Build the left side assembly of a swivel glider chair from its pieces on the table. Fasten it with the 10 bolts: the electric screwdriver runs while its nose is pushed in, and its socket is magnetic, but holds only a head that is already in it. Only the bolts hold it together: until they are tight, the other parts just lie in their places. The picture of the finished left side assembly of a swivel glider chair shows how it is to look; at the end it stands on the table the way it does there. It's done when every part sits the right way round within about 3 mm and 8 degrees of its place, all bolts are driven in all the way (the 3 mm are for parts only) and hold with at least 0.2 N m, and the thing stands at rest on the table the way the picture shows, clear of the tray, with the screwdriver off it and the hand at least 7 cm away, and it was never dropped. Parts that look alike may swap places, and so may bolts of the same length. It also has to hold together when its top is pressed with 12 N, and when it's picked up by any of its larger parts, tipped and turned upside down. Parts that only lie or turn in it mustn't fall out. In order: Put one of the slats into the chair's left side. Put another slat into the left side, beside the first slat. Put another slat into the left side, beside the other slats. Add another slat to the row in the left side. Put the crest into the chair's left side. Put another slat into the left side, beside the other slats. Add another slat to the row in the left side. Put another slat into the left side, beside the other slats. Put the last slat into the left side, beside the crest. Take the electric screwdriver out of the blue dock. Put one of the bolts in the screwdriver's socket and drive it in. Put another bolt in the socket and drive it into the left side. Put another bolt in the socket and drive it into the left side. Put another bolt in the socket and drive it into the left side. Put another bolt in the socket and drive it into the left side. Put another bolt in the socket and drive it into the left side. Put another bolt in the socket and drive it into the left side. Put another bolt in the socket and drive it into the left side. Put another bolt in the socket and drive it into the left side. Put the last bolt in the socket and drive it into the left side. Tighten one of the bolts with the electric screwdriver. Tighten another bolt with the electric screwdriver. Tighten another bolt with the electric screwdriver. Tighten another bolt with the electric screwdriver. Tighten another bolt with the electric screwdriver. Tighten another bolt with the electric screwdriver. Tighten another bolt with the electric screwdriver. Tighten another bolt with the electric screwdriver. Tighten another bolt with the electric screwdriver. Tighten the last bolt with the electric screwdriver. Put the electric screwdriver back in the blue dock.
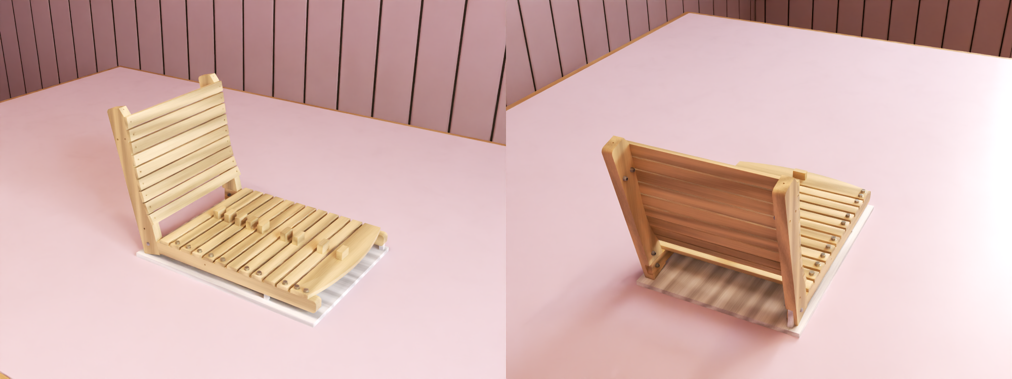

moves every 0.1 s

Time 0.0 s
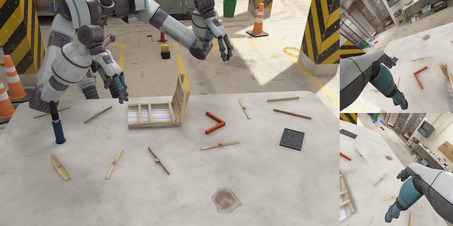C533 R444672556500600500563500422119t521487652i530630654m506630655e353702589 L558659629500600500437500577119t521514652i530370654m506370654e552690724

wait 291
L500501500
R500501500
Re497498504 L500501500e498498504
R500501500e494495506
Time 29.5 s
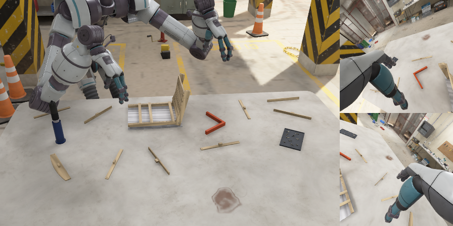C533 R444673556500600500563500422119t521487652i530630654m506630655e353702590 L558659629500600500437500577119t521514652i530370654m506370654e551690725

Re493493508 Le495494508
Re492493510 L500503500e494494510
R500502500e491491511 Le494492511
Re489490513 Le493490513
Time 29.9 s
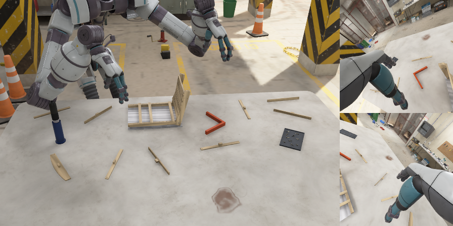C533 R444673556500600500563500422119t521487652i530630654m506630655e349698593 L559659629500600500437500577119t521514652i530370654m506370654e549687728

Re489488514 Le491489514
Re488486515 Le490487515
Re488485516 Le489486516
Re488484517 L500502500e489484517
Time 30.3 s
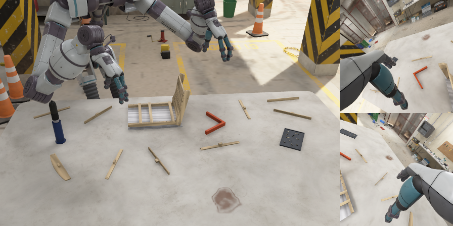C533 R444673556500600500563500422119t521487652i530630654m506630655e345692600 L559659629500600500437500577119t521514652i530370654m506370654e545681734

R500502500e488483517 Le489484516
Re489483517 Le488483515
Re490483516 L499501501e488483514
R499500500e491483515 Le489483513
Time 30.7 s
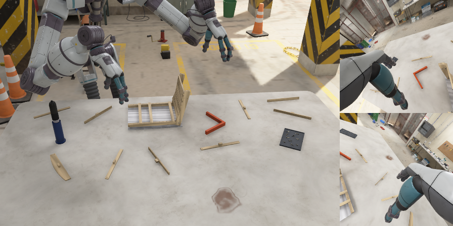C533 R445673556500600500563500422119t521487652i530630654m506630655e340685607 L559659629500600500437500577119t521514652i530370654m506370654e540673741

Re492485513 L500501500e490485512
R500499501e494486511 L500499500e491486510
Re496488510 Le492487508
R500499500e497490508 L500499500e493490506
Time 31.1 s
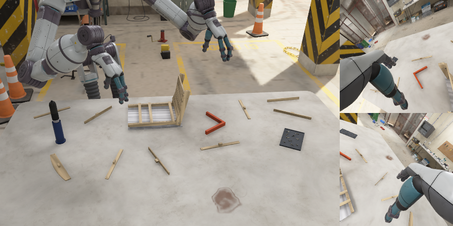C533 R444673556499600500563500422119t521487652i530630654m506630655e338679612 L558659629500600500437500577119t521514652i530370654m506370654e537667745

R500499500 L500499500
R500498500e499495503 L500498500e497495503
hold
R501495499
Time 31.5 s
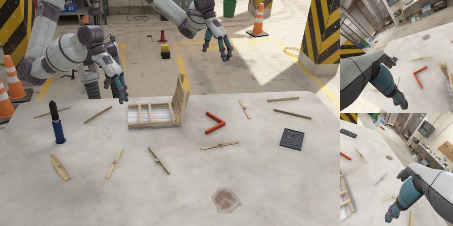C533 R444672556500600500563500422119t521487652i530630654m506630655e337676613 L559658629500600500437500577119t521514652i530370654m506370654e535665747

hold
hold
hold
L500499500
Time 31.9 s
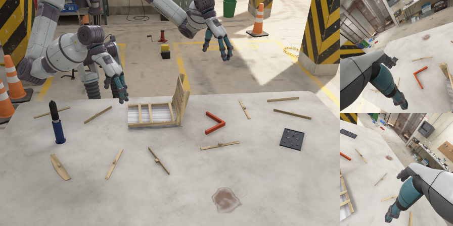C533 R444672556500600500563500422119t521487652i530630654m506630655e337676613 L559659629500600500437500577119t521514652i530370654m506370654e535665747

hold
hold
hold
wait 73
Li499500500m500503500
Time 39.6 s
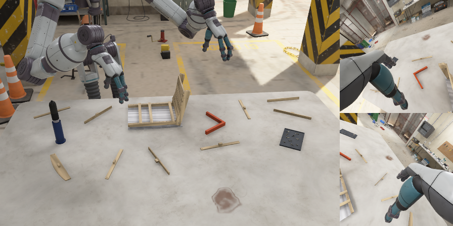C533 R444672556500600500563500422119t521487652i530630654m506630655e337676613 L559659629500600500437500577119t521514652i530370654m506370654e535665747

Li497500500m500524497
Li494500500m501558479
Li493500499m502566450
Lm502544447
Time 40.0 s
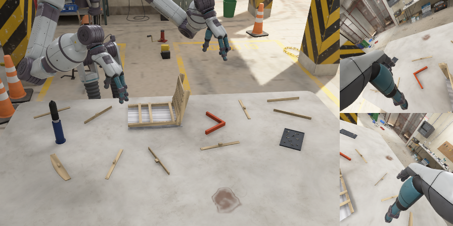C533 R444672556500600500563500422119t521487652i530630654m506630655e337676613 L559659629500600500437500577092t521514652i524372654m507430629e535665747

Lm502515465
hold
Lm500500495
Lm500500498
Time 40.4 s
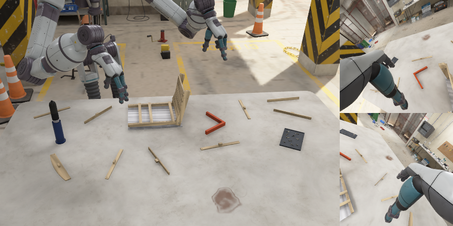C533 R444672556500600500563500422119t521487652i530630654m506630655e337676613 L559659629500600500437500577083t521514652i522374654m508445593e535665747

hold
hold
L503503500t500498501i500503501
L509512499500501500500t500494501i500507500
L517523500500502499500t500491501i500509500
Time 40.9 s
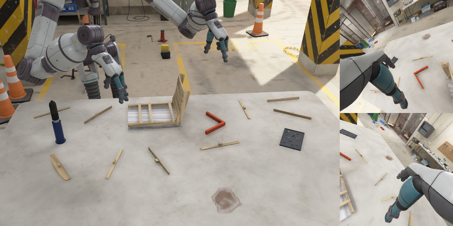C533 R444672556500600500563500422119t521487652i530630654m506630655e337676613 L561663629500600500438500578077t521511653i522381655m509445593e535665747

L526533502500505499500t500489501i500509499
L532539503500507498500t500489501i500509500
L534541505500508498500t500494499i500510500
R500500500 L535540506499509497500t500496499i500510496
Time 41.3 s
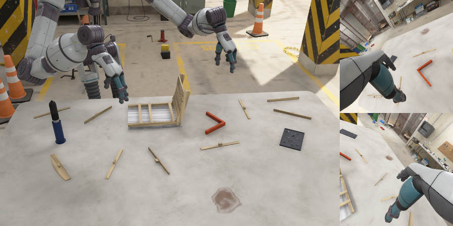C533 R445672556500600500563500422119t521487652i530630654m506630655e337676613 L575679630503600501446500584058t522498654i522394654m509445593e534667754

L535540504499510497500t500494499i501510490
L534542503499511497500t500491499i502509485
L535543502499511497500t500492497i502509485
L534545502499511497500t501491491i502509491
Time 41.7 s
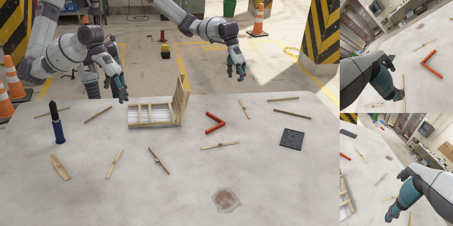C533 R444672556500600500563500422119t521487652i530630654m506630655e337676613 L588695631506600500459502591042t522489652i524407638m509445593e534667758

L532545501498511497500t502489484i501509497
L530546500498511497500t502490484i501505500
L527546500499510497500t501491489i501505500
L523545499499509497500t500491496
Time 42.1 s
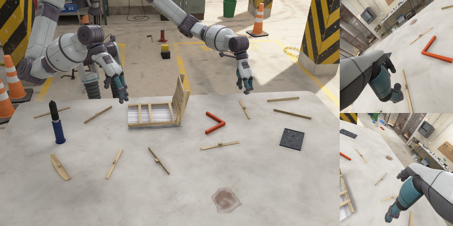C533 R444672556500600500563500422119t521487652i530630654m506630655e337676613 L603717631510599498476505597023t524474634i526416635m509445593e534667755

L517544499498507497500t500491499i500502500
L511541500499505498500t500501501i500503499m500500499
L505535501499503498500t501496498i501508497m500500496
L501527500499502499500t501491496i502512495
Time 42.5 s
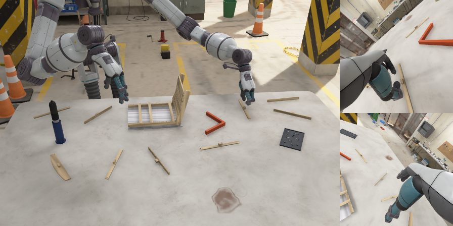C533 R445672556500600500563500422119t521487652i530630654m506630655e337676613 L607733631512599495483507598013t525468633i527423633m509445590e532669749

L499521501t501489496m500500496
L500513501t500501501i499492503m500500503
Lt499505503
Lm500500503
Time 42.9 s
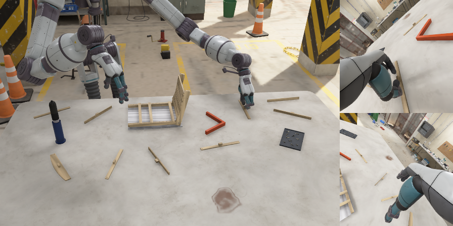C533 R444672556500600500563500422119t521487652i530630654m506630655e337676613 L607738631512599495483507598013t525465633i526418635m509445592e531670748

L500500500m500500501
hold
hold
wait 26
L500501500
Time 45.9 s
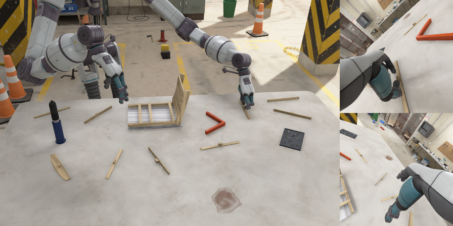C533 R444672556500600500563500422119t521487652i530630654m506630655e337676613 L607738631512599495483507598015t524466634i526417635m509445593e531670748

L500504499
L500507499
L500507499
L500505500
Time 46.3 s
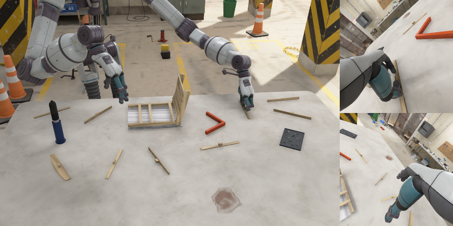C533 R444672556500600500563500422119t521487652i530630654m506630655e337676613 L607741631512599495483507598015t524466634i526417635m509445593e530670747

L500503500
L500502501
hold
Lt500499500
Lt500496500i500504500
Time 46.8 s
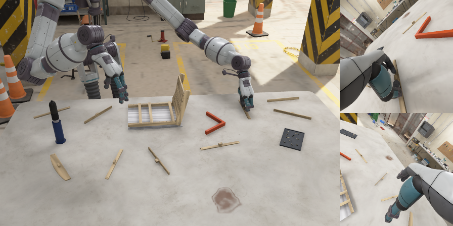C533 R444672556500600500563500422119t521487652i530630654m506630655e337676613 L607741631512599495483507598014t524466634i526417635m509445593e530671747

L500501500t500495500i500505500
Li500505500
Li501505500
Li500505500
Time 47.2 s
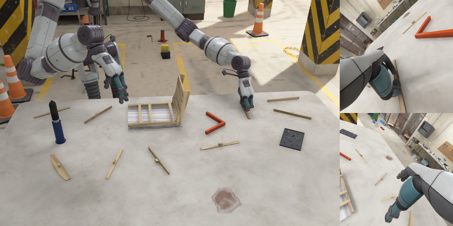C533 R444672556500600500563500422119t521487652i530630654m506630655e337676613 L607742631512599495483507598007t524461634i526423635m509445593e530671747

Lt500498499i500505500
Lt500501500i500501500
Lt500499499i500501499
Lt501497498i501503498m500500496
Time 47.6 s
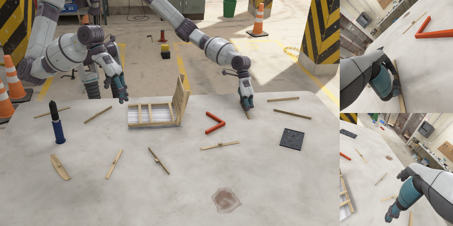C533 R444672556500600500563500422119t521487652i530630654m506630655e337676613 L607742631512599495483507598005t524462633i527426635m509445592e530671747

Lt501495498i501504498
Lm500500496
Lt500495498i500505498m500500496
Lm500500496
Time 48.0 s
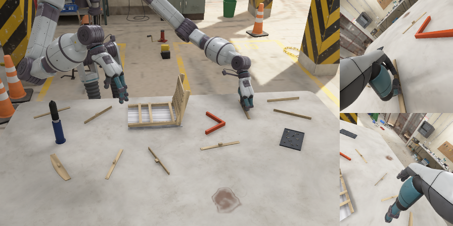C533 R444672556500600500563500422119t521487652i530630654m506630655e337676613 L607742631512599495483507598004t524460632i527427635m509445586e530671747

Li501505498m500500496
Lm500500496
Lt501495499m500500496
Lm500500496
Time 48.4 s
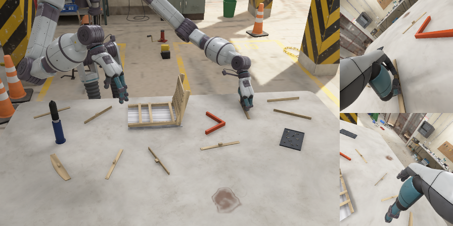C533 R444672556500600500563500422119t521487652i530630654m506630655e337676613 L607742631512599495483507598004t524460633i527427635m509445582e530671747

Lm500499497
hold
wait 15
L500497500
L500488500t501496498
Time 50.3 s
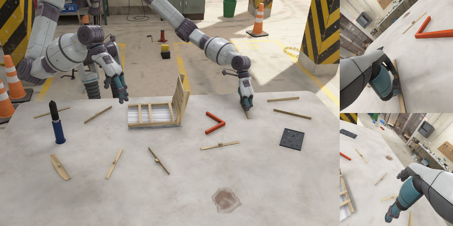C533 R444672556500600500563500422119t521487652i530630654m506630655e337676613 L607741631512599495483507598004t524460633i527427635m509444579e530671747

L499476500
L494465499t500496499
L486459497501500500500i500504499
L477457496
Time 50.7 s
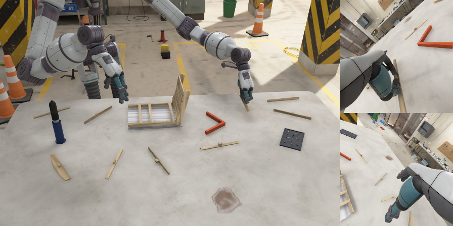C533 R444672556500600500563500422119t521487652i530630654m506630655e337676613 L604727631512599496483507598005t524461633i527427635m509444579e532669752

L468459494
L463464493500500500500i501504498
L459468492
L457471491
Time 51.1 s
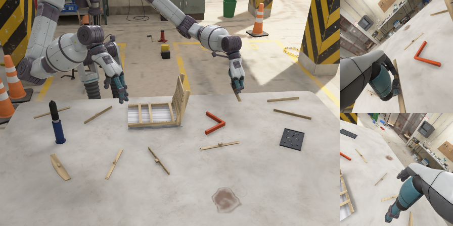C533 R444672556500600500563500422119t521487652i530630654m506630655e337676613 L589711628513599496483507598004t524460633i527427635m509444579e532669758

L457473491
L454476493
L452477494
L453477493501500500500
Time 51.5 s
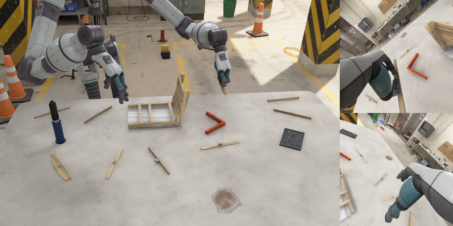C533 R444672556500600500563500422119t521487652i530630654m506630655e337676613 L569700625513599495483507598004t524460633i527427635m509444579e530672760

L454477491501499500500
L453478490
L453480490t501496498
L453478491
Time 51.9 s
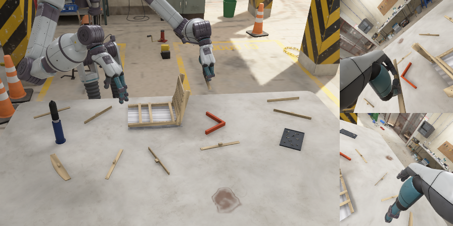C533 R444672556500600500563500422119t521487652i530630654m506630655e337676613 L549691621514599496482506598004t524460633i527427635m509444579e528674756

L452477492500500500500
L451481492
L450487491
L449492490501500500500
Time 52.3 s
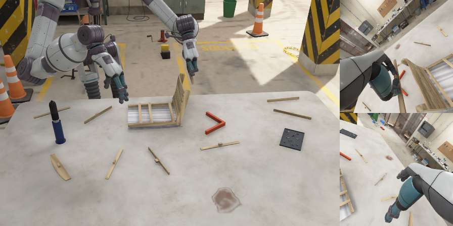C533 R444672556499600500563500422119t521487652i530630654m506630655e337676613 L527683618514599496482507598004t524460633i527427635m509444579e524677749

L450499491
L453513491
L459529491
L470541493500500500500t501497499
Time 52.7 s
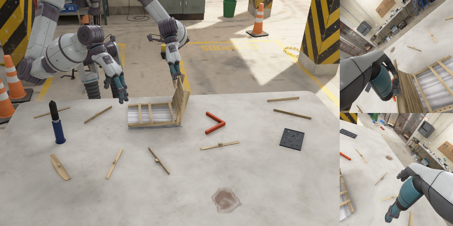C533 R444672556499600500563500422119t521487652i530630654m506630655e337676613 L507688614514599497481506598004t524460633i527427635m509444579e515684743

L482548495
L490552498
L495551500e487511517
L498547502
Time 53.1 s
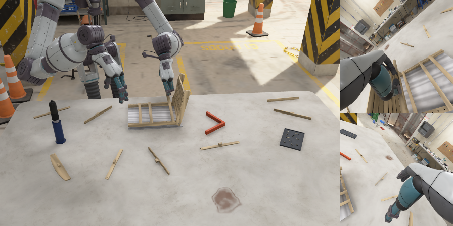C533 R444672556500600500563500422119t521487652i530630654m506630655e337676613 L501709613514599497481506598004t525461633i527427635m509444579e508690748

L500542503
L500537502500500499500
L500531500
L500524500
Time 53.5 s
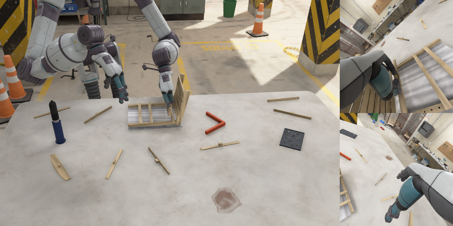C533 R444672556500600500563500422119t521487652i530630654m506630655e337676613 L501725613515599497481506598004t525461633i527427635m509444579e504693752

L500518501
L500510501
L500504501
L500503500
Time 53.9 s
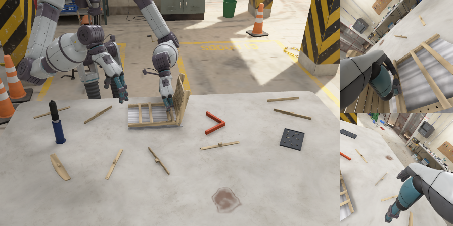C533 R444672556500600500563500422119t521487652i530630654m506630655e337676613 L501731614515599497481506598004t525461633i527427635m509444579e502694754

hold
hold
L500500500
hold
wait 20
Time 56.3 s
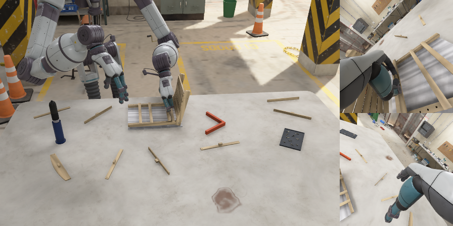C533 R444672556500600500563500422119t521487652i530630654m506630655e337676613 L501731613515599497481506598004t525461633i527427635m509444579e502694754

L501502500
L502504501
L502505502
L501504501
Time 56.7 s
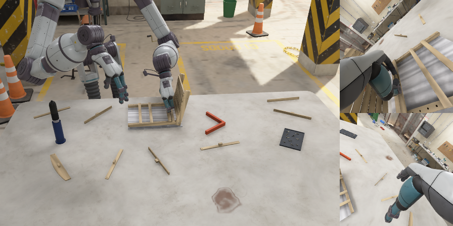C533 R444672556500600500563500422119t521487652i530630654m506630655e337676613 L502733614515599497481506598004t525461633i527427635m509444579e502694754

L501502500
L500501500
L500501500
hold
